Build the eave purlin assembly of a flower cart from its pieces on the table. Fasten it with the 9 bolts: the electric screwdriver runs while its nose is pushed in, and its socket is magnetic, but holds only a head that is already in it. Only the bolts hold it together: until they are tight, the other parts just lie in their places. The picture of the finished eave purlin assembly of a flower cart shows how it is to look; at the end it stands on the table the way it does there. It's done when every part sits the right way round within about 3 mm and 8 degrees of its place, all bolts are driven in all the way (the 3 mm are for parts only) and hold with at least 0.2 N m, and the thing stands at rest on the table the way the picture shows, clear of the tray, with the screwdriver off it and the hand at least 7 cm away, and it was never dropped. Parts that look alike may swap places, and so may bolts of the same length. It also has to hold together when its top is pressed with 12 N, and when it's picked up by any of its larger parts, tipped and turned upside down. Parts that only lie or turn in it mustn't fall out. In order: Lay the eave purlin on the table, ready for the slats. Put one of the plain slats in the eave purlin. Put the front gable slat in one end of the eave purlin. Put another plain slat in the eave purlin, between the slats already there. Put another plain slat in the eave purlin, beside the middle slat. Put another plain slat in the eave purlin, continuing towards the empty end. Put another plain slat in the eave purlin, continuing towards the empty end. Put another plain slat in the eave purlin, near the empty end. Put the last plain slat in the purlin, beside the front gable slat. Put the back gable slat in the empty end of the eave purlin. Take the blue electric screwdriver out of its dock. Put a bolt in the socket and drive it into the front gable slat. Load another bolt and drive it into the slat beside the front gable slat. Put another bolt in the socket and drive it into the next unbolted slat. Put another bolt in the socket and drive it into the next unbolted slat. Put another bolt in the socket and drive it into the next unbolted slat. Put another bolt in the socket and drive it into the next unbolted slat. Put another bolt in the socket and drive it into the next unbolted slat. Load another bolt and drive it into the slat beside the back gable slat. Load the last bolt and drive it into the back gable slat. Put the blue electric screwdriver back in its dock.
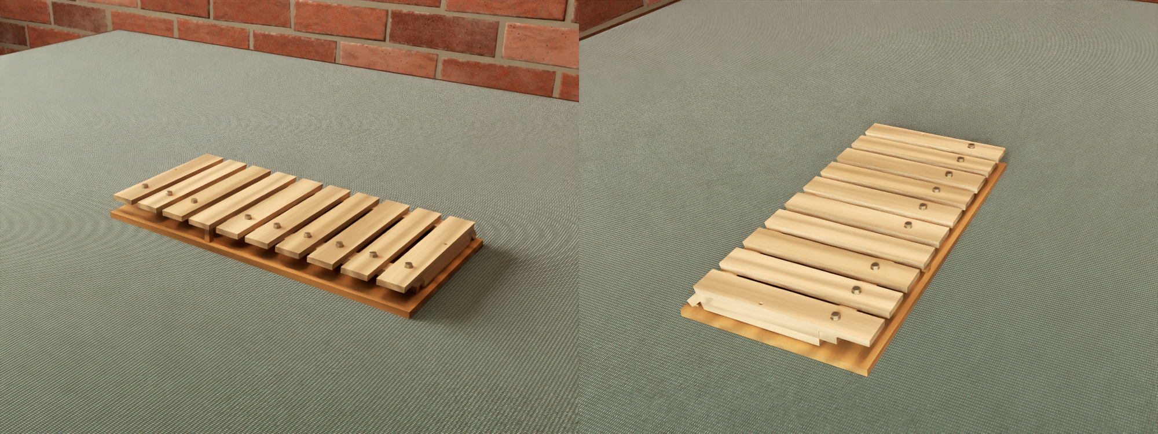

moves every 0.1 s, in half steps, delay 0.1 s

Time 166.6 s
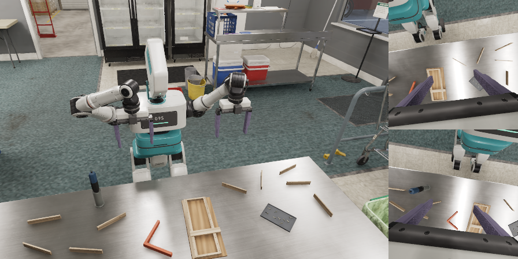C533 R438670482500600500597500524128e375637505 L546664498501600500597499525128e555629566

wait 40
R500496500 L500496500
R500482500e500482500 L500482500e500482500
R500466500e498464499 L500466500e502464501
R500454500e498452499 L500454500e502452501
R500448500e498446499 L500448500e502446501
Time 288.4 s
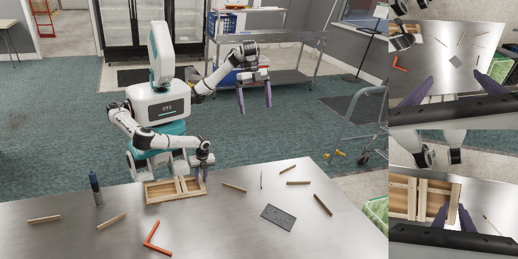C533 R514749505500600500597500524032e448658476 L572634504523591465592492539128e560604596

L527456507479522461500e493500566
L537458521485522457500e494506567
L543462533492522456500e495510569
L547466543497522454500e495516569
L549472550503522450500e495522569
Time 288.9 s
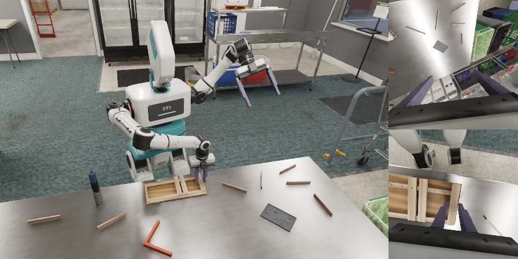C533 R514749505500600500597500524032e448658476 L581622507543570444590463523128e558605614

L547476554509522447500e494526567
L543480552511522446500e495530565
L538484550513522447500e496536563
L529488546516522446500e500542558
L518490540517524442500e502548555
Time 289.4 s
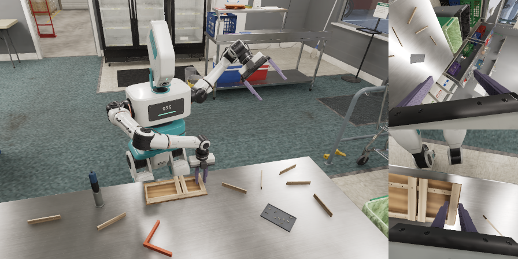C533 R514749505500600500597500524032e448658476 L593616521560548436563423501128e558613633

L511490531518526440500e504552549
L504486517516526440500e507558542
L499478502510528437500e512564533
L498460488501528434500e521570524
L494438478489530431500e530574512
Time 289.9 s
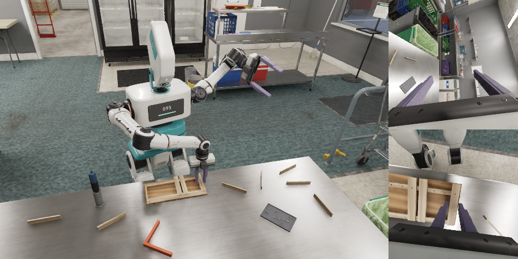C533 R514749505500600500597500524032e448659476 L595613528563525427514403480128e560629645

L490420472480530433500e534574501
L485410472474528436500
L476412473472526437500
L463422474473526435500e537560468
L445440476475526434500
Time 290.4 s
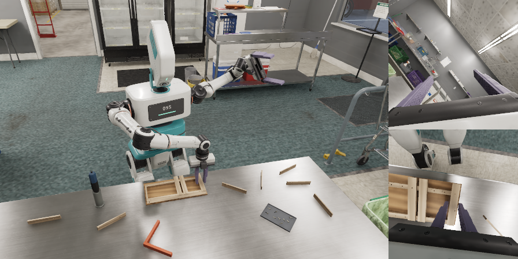C533 R514749505500600500597500524032e448658476 L592591521538472412444417503128e569648644

L425460472478526433500
L405480463483528430500
L389504459489528426500e534524443
L377530457492528423500e528512442
L368556457495528422500e526504441
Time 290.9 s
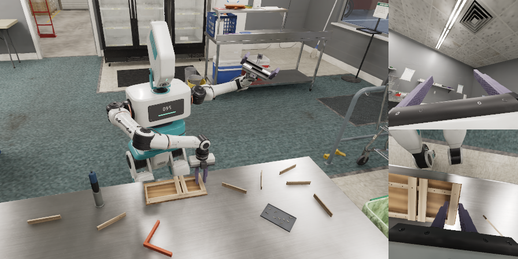C533 R514749505500600500597500524032e448658476 L570583512486448416410471533128e578659632

Re502502501 L368582459499528422500e522496442
L375606462505530420500e517488442
Re500504500 L385626468507530419500e514480443
L403644478511530420500e510474448
Re498506499 L428652486515528422500e507468451
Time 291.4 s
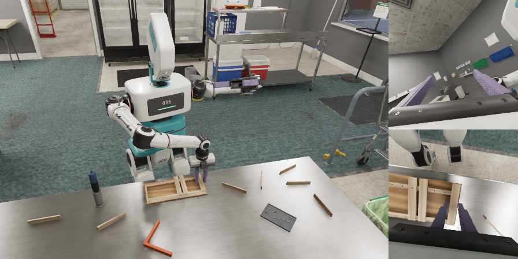C533 R515749505500600500597500524032e449657477 L535607501434480428427537557128e584657616

R500500500500500500500 L452656496518528423500e503462456
Re501504498 L480654502520526424500e498462456
L504646510523524427500e492458462
Re500504496 L529634518524520430500e488460467
L548616524525518433500e483456472
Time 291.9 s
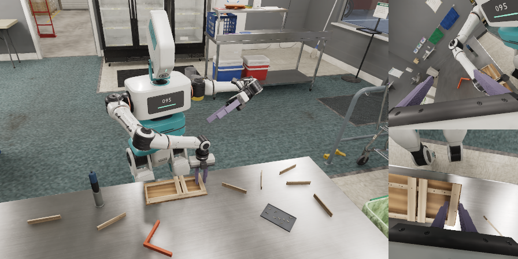C533 R514750505500600500597500524032e448659477 L524649500425543450482560578128e586647604

Re502496501 L563600530526514437500e480456475
L573582534526512441500
L580564537526510446500e484460481
L580548537526506452500
L578534536524504456500e486464488
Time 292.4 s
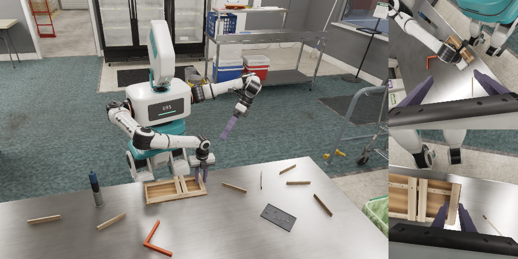C533 R514749505500600500597500524032e448658476 L542675508458587475523537590128e582637597

L574522537522504462500
R500500500 L566512535520502467500e488472493
L557506530516500472500
L547502523514500476500
L537500520512500481500e491482494
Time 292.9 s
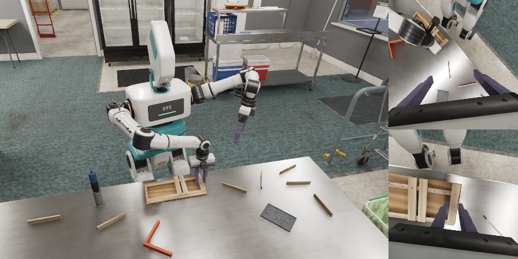C533 R514749505500600500597500524032e448659476 L561680518490599494534509594128e579629595

L526498515509500489500
L513498510505500493500
hold
L502500501
hold
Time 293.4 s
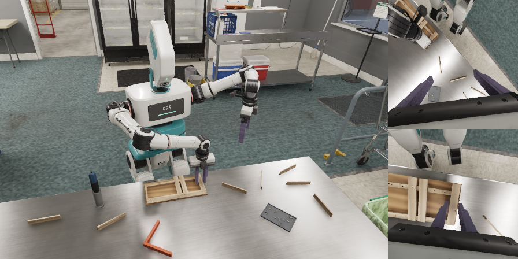C533 R514749505500600500597500524032e448659476 L567680521501600501534499594128e578627595

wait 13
L500498500
R500492500 L498492499
R500480500 L499488497
R497464497500502500500 L497494490
R491452494 L495508481500500500491
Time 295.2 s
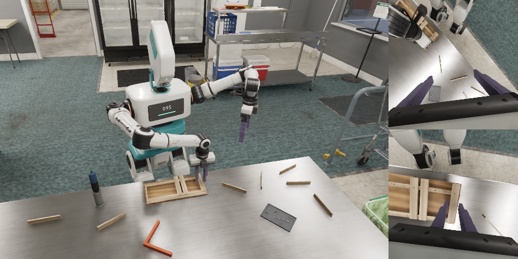C533 R514746505500600500597500524032e448657476 L567678521501600501534499594128e577626594

R478440485500506500500 L492530473500502500500
R467434476500512500500 L489552468500502500460
R453432466500518500500 L488568465500502500460e501510470
R442436461502520501500 L490576466498504499460
R434440456501522503500e426458476 L491578468498504499460
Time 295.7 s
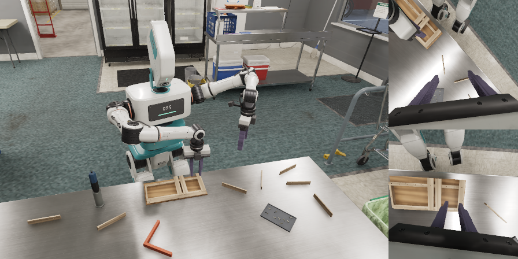C533 R506729498501600500599499513032e438648472 L565691512501600501536499593081e577627587

R431444452499522502500 L491578470500502500460
R428450449499522502500 L491580468500502500479
R427454446502522501500 L492584467498504499497
R423456445501522503500 L491590468e499526461
R423456445499522502500 L491594470498502499500
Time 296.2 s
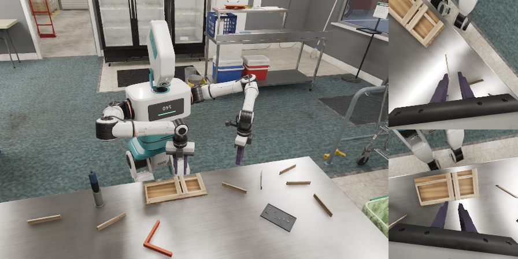C533 R486714485501600500600499492032e415639466 L562713504501600501539499592030e578634578

R425456446499522502500 L492594473498502499500
R426456444499522502500e419486508 L492590477498502499500
R427456446501522503500 L494576483498502499500
R427458446502524501500 L497558490
R425460446500524500500 L500538496
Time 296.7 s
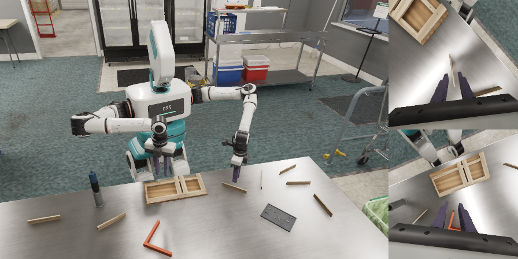C533 R465702470501600500596499471032e392636467 L560737498502600501540498592030e577643567

R423462445499522502500 L501524498
R424468443499522502500e440500521
R424476443499522502500 Le498496499
R430482450499518502500
R443486460499516502500 L498500499
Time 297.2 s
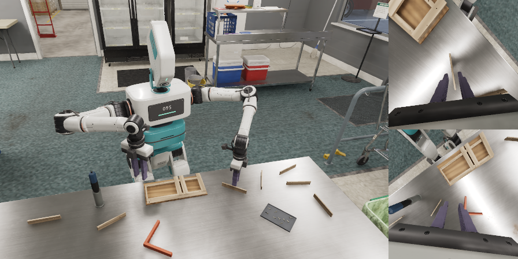C533 R444693454501600500587499451032e373637472 L560741497502600500540499592030e577646565

R461492473499512502500
R476496484
R488498493499502502500
hold
hold
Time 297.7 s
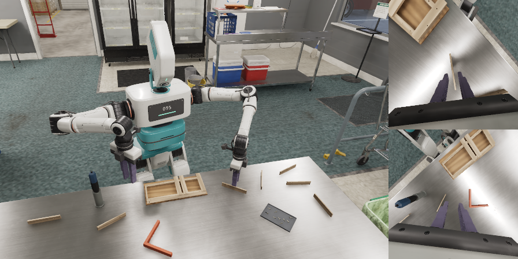C533 R436692449500600500584500445032e367639474 L560741497502600500540499592030e577646565

R500500500500500500500
hold
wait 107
L500500500500502500503
L500506500
L500512500502500501497
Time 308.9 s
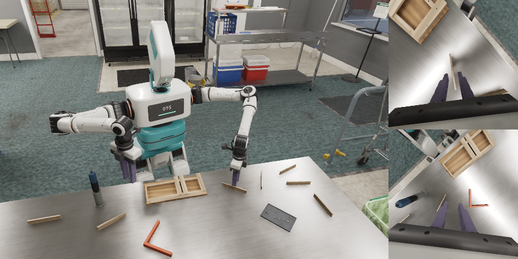C533 R436692449500600500584500445032e367639474 L560741497502600500541499591030e577646565

L498522499
L498532499
L500534500499500502500
L500532500
L500524500
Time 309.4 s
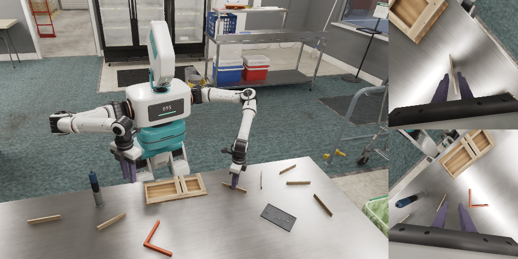C533 R436692449500600500583500445032e367639474 L560748497501600501541499591027e577649563

L500516500
hold
hold
L500500500500500500473
hold
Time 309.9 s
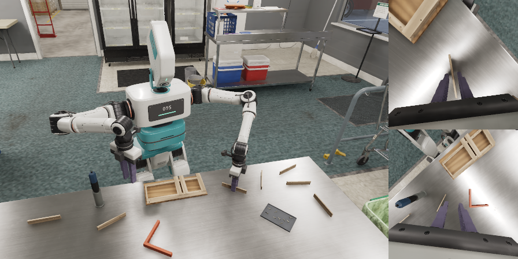C533 R436692449500600500584500445032e367639474 L560752497501600501541499591027e577651563

hold
hold
L500500500
hold
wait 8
L500500500505500498500
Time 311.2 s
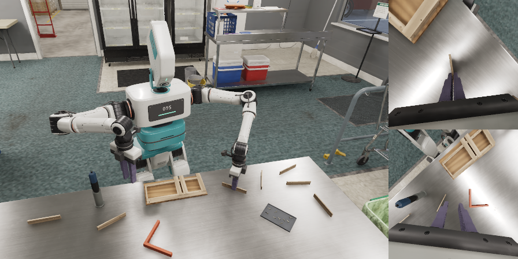C533 R436692449500600500584500445032e367639474 L560752497500600501541499591004e577651562

L500500500511500494500
L499500497519500490500
L499500497524500488500
L497500497526500489500
L498500499524500488500
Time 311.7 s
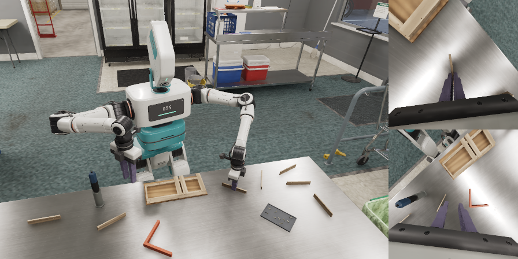C533 R436692449500600500583500445032e367639474 L560752497507599514540484590004e571652553

L500500500519500490500
L500502500511500494514
L498500499505500498505
L499500497502500501509
L500500496500500500500
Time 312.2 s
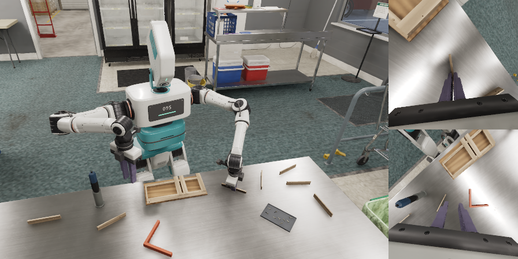C533 R436692449500600500584500445032e367639474 L559752496513595529538468587004e564654544

L499498497500500500507
L497498497
L498498495498500499506
L498498495
L498498495500500500505
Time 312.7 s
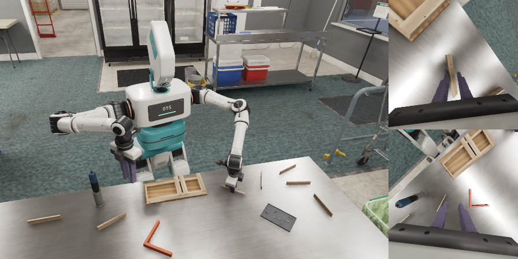C533 R436692449500600500584500445032e367639474 L559752495513595529538468587025e563655543

L498498495
L500498496500500500504
L500498496
L497498497
L498500499497500501500
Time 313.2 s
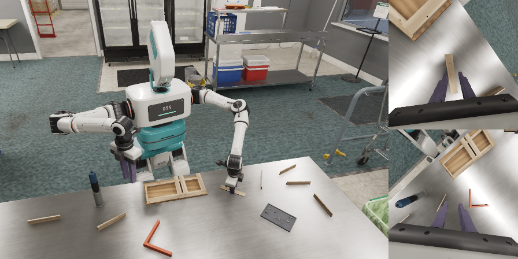C533 R436692449500600500583500445032e367639474 L559751494513595529538468587034e562655542

L500500500492500503500
L500500500486500507500e524482527
L500500500478500511504
L500498500474500511500
L500498500474500511500
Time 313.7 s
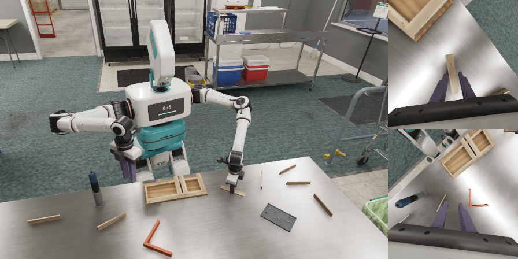C533 R436692449500600500584500445032e367638474 L558751494510597521539476589034e567652548

L501496498478500511500
L498498499484500508500
L498500499491500505500
L500500500
hold
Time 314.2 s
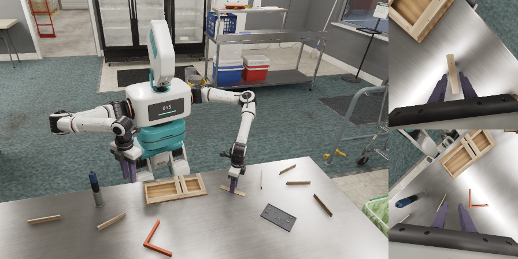C533 R436692449500600500584500445032e367639474 L558750494501600501541499591038e575650559

L500500500500500500500
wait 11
L500502500500500500503
L500508500
L499512502498500499497
L499514502
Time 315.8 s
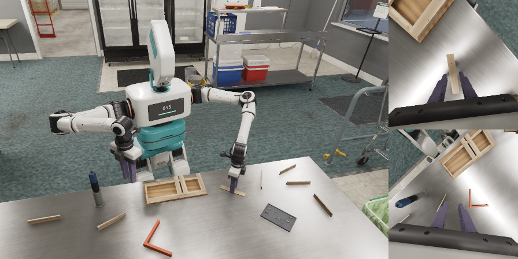C533 R436692449500600500584500445032e367639474 L558751494501600501541499591039e575651559

L500512500
L501508498
hold
hold
L500500500500500500466
